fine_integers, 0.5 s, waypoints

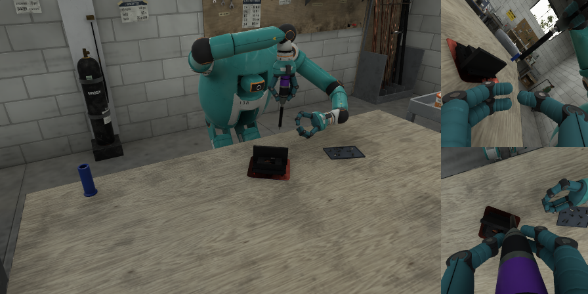R 460 -42 267, 1 1 -100, 21 98 1, 22, tips 0 -21 145, 12 17 145, -12 20 145. L 445 55 112, -3 -100 -4, -68 -1 74, 6, tips 0 12 129, 12 -11 131, -12 -11 130. Base. Camera 1411 -722 664, -81 35 -47, 41 91 -3
45974,-4228,26690,3244,31198,189,2205,0,-2088,14475,1152,1690,14547,-1152,1964,14515,44476,5458,11157,15151,-6138,5500,590,0,1234,12928,1152,-1059,13075,-1151,-1075,13018,0,0,0

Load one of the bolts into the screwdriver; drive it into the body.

50422,-13883,24690,3027,31257,29,759,0,899,12957,1151,-370,13703,-1151,-527,13422,49566,11946,9157,20809,-9117,4107,681,0,1276,12933,1152,-1110,13077,-1151,-1134,13019,5,2,0
